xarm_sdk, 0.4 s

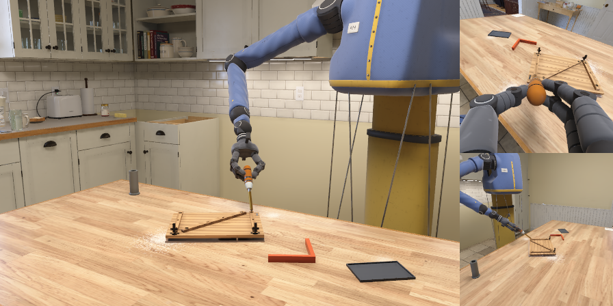R 610 -142 141, 41 72 -56, 89 -46 6, 18, tips 0 -25 175, 15 19 177, -15 13 176. Base. Camera 1497 1141 523, -52 -83 -19, -85 53 0
arm.set_servo_cartesian([610.3, -141.6, 140.6, 173.9, -55.9, 67.9])
arm.set_gripper_position(100)
arm.move_thumb(0.0, -24.7, 174.9)
arm.move_index(15.2, 18.5, 176.6)
arm.move_middle(-15.2, 12.8, 175.9)
base.move(0.0, 0.0, 0.0)

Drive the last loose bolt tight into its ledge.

arm.set_servo_cartesian([611.3, -139.0, 138.9, 173.9, -56.0, 67.9])
arm.set_gripper_position(17)
arm.move_thumb(0.0, -5.7, 167.9)
arm.move_index(15.2, -5.4, 165.7)
arm.move_middle(-15.2, 6.0, 173.0)
base.move(-0.1, 0.0, 0.0)
